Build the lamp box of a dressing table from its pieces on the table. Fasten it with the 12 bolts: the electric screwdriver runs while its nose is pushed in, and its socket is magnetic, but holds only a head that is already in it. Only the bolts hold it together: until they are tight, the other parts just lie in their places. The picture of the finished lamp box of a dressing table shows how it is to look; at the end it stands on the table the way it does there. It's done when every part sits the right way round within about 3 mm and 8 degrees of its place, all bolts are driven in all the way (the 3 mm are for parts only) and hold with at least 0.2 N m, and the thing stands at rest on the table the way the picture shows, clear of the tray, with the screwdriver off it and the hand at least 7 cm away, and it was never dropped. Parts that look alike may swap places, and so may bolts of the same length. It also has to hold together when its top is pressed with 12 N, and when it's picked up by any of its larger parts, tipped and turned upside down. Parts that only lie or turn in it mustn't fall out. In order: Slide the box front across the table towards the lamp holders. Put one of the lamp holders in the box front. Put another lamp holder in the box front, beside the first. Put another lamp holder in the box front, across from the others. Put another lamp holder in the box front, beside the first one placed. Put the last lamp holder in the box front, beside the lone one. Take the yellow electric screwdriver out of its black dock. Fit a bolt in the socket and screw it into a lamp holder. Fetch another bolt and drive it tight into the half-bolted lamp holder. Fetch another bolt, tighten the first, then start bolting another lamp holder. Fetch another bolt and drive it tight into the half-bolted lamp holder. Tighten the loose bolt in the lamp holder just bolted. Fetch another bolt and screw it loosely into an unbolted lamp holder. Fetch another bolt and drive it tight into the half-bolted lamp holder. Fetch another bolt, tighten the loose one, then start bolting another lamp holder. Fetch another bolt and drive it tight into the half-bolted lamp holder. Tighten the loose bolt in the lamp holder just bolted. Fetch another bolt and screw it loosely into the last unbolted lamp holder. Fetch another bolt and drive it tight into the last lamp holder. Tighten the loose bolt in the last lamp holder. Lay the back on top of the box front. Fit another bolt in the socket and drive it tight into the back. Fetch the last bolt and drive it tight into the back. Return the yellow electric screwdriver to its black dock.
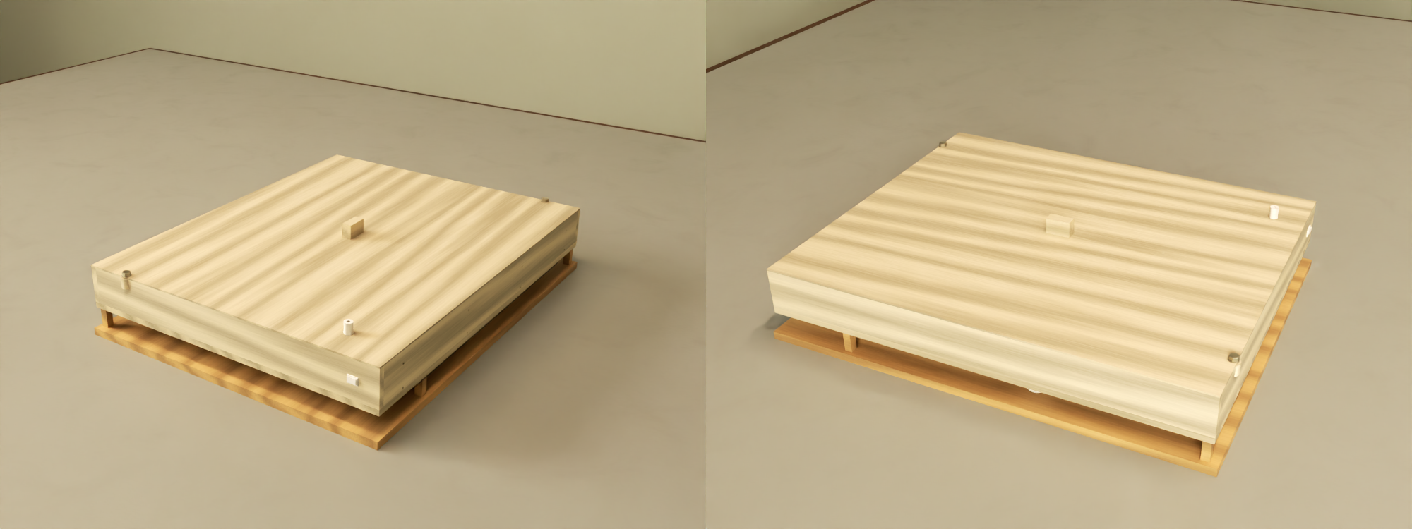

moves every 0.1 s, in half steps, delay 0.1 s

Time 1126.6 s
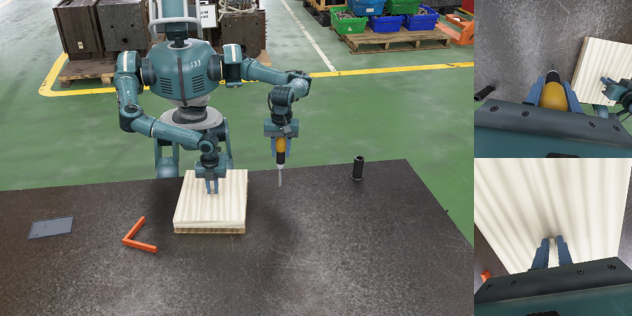C533 R470738567499600497600501495017e401668590 L532689552500600500401500512036e555656621

R494454499500510500500 L437496508500504500500
R480444499500520500500 L435496509500506500500e485494485
R457458496500544500500e452478489 L436496510e487484486
R434482493500568500500 L438496511500504500500
R420498490501582498500 L440498512502504501500
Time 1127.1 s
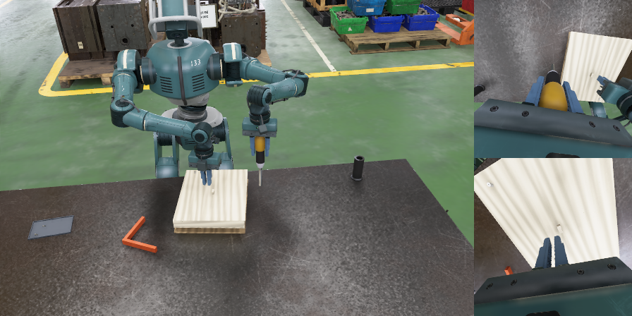C533 R464728567499600497596500471008e395662588 L515689555501600500401501516036e552653618

R415496485500588500500 L436494510501504503500
R413502486502592501500 L436500510500504500500
R414504487502592501500 L435504507500504500500
R416502488500592500500 L435504507500504500500
R415502490500592500500 L439500509500506500500
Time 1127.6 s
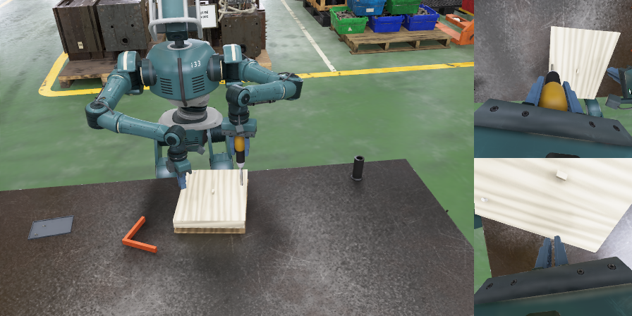C533 R441728563498600499542500409008e373662587 L498690557500600501402500520036e546654612

R411504490500592500500 L441498510
R409508489502590501500 L441498510500504500500e473486482
R410508487502590501500 L441498510500504500500e474474484
R411508485500592500500e434504527 L440498512499504502500
R413508486500592500500 L438502511500504500500e464492482
